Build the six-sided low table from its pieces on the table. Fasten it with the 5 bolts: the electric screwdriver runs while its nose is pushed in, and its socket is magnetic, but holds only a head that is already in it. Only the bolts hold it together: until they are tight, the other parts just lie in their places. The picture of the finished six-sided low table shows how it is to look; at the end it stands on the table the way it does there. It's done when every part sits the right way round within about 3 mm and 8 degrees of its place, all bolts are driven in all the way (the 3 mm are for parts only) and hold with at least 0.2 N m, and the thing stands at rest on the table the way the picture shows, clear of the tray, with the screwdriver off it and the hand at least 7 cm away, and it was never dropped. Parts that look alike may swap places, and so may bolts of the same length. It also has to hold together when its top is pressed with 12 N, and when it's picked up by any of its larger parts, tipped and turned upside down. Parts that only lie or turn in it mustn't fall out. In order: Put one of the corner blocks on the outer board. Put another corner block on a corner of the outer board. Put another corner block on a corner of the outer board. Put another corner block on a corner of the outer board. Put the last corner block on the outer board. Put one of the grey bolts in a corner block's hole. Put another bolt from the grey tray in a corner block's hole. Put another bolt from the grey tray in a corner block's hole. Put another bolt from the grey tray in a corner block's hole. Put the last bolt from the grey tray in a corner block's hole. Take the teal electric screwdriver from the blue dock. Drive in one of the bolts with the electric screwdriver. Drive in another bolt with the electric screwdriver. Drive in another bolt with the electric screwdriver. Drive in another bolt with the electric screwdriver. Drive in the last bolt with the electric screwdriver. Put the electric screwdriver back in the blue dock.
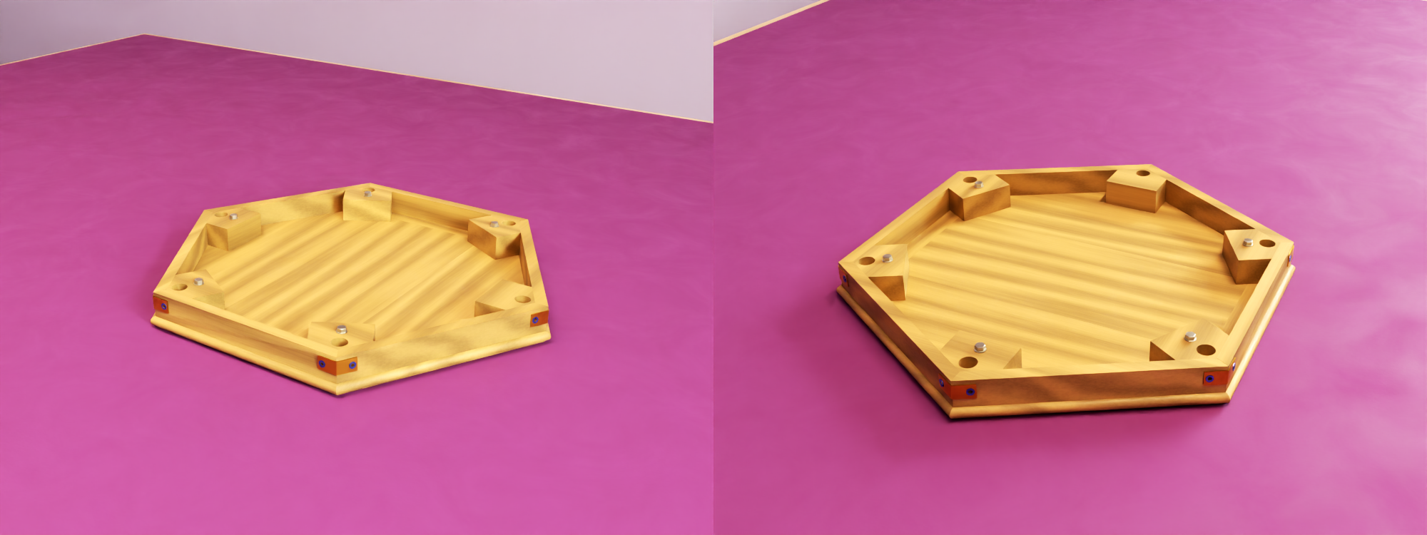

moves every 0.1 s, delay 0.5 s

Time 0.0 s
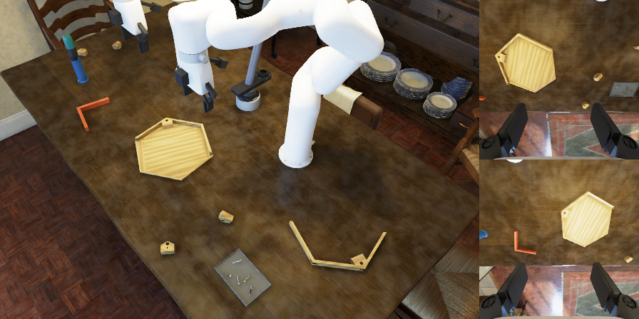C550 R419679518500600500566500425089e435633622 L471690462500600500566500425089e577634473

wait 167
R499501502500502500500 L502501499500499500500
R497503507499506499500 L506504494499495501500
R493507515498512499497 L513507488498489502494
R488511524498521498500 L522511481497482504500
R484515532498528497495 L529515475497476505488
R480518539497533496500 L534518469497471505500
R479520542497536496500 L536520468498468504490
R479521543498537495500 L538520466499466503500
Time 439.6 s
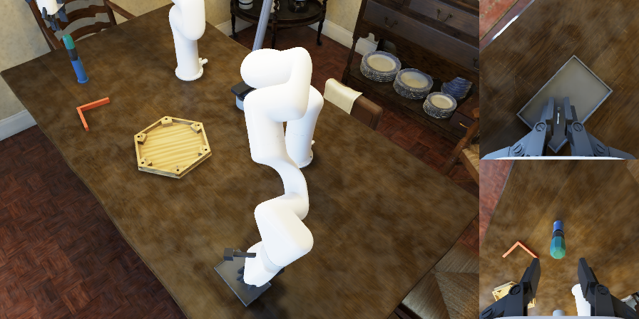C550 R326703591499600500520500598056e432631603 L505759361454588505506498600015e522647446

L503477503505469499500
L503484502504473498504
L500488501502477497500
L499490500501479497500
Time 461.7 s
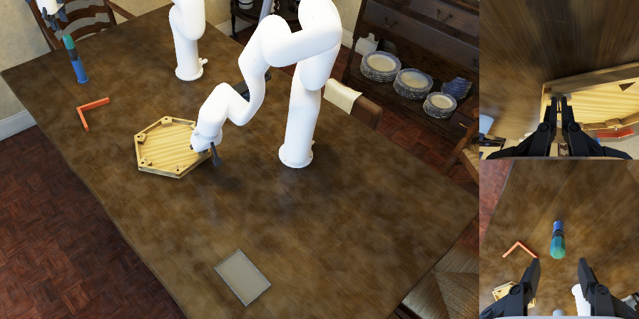C550 R326703591499600500520500598056e432631603 L469759479482592534412500453006e550630477

hold
hold
Le498500507
hold
L500501500
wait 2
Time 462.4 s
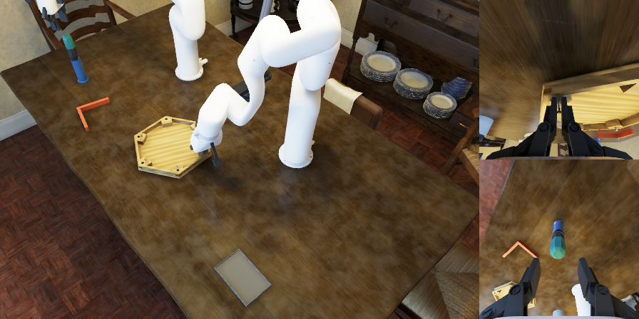C550 R326703591499600500520500598056e432631603 L469760479482592534412500453006e550630477

hold
hold
hold
hold
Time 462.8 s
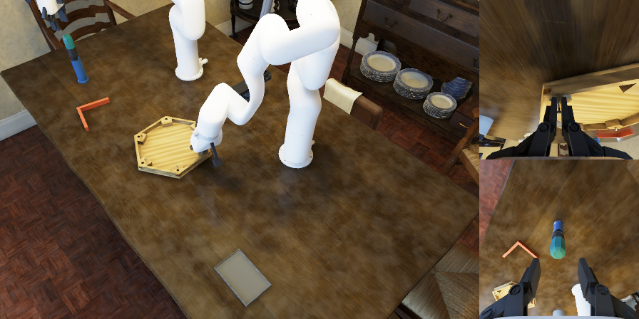C550 R326703591499600500520500598056e432631603 L469760479482592534412500453006e549630479

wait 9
L500500500500500500514
L500500500500500500507
hold
hold
hold
hold
hold
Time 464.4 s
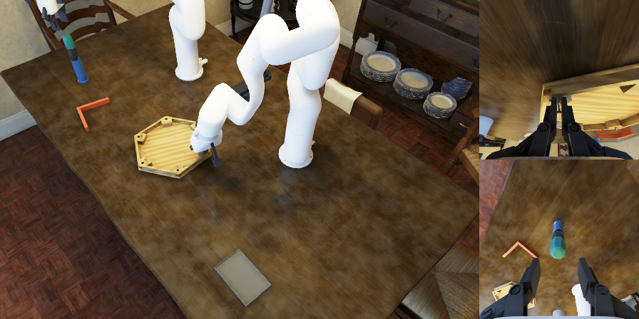C550 R326703591499600500520500598056e432631603 L469760479482592534412500453014e549630479

hold
hold
hold
hold
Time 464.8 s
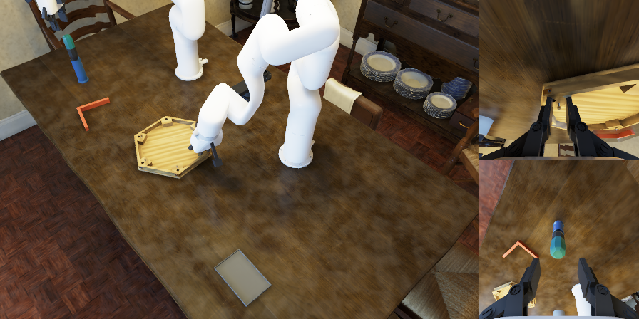C550 R326703591499600500520500598056e432631603 L469760479482592534412500453013e549630479

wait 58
L500495500
L500487500
L498481500499506503500
L497480499499516507500
L495482499498524511500
L494487498498529514500
L494492498497531516500
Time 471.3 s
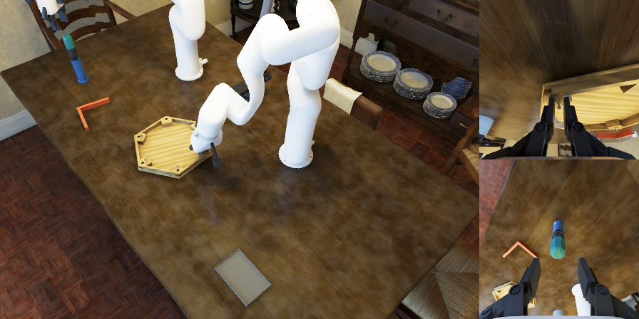C550 R326703591499600500520500598056e432631603 L469758479482592534412500453013e552630479

L493494498497531518500
L493495498496531518500
L494495498496531519500
L494496498495530519500
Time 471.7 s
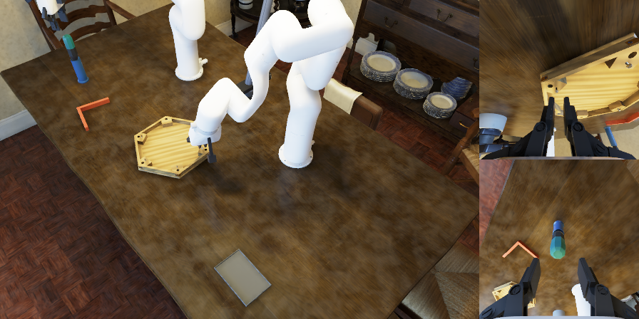C550 R326703591499600500520500598056e432631603 L468751478480591536403488477013e558630479

L495497498495529520500
L494497498494529521500
L494498498493529522500
L494499498492528522500
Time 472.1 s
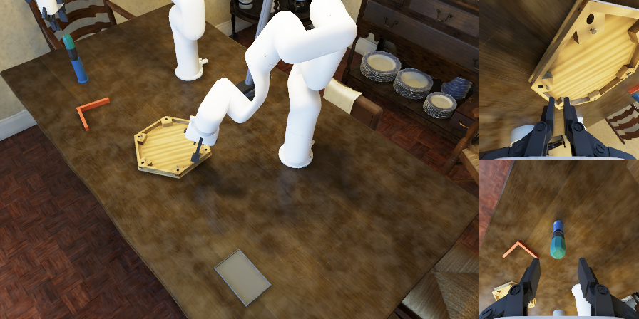C550 R326703591499600500520500598056e432631603 L465748477475588541410464523013e558630477

L495501497492527522500
L494501498491527523500
L494502497490527523500
L494503498489525522503
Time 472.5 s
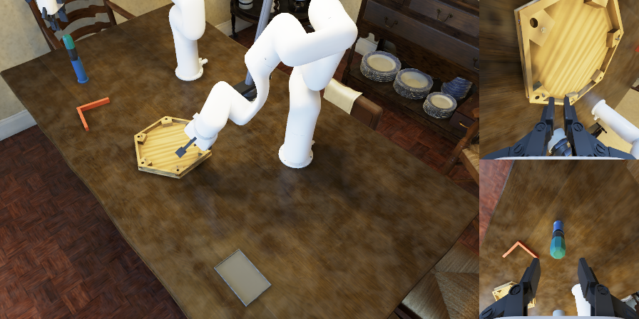C550 R326703591499600500520500598056e432631603 L463747477469583547441445559013e557630476

L494504498488524523503
L494504498488524523503
L494504498487523523503
L494506498486522523495
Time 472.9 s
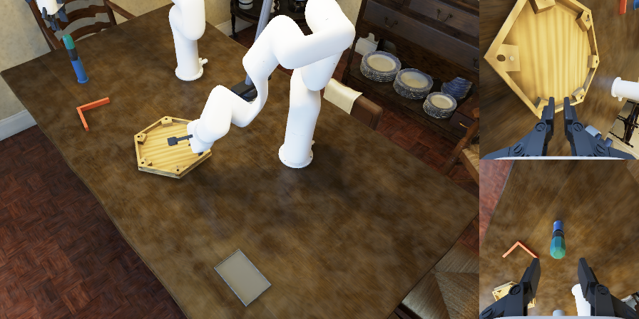C550 R326703591499600500520500598056e432631603 L460747476462578550489442581013e554630475

L494509498485521522500
L495515497486518519500
L496524498489514515506
L499529499493508510500
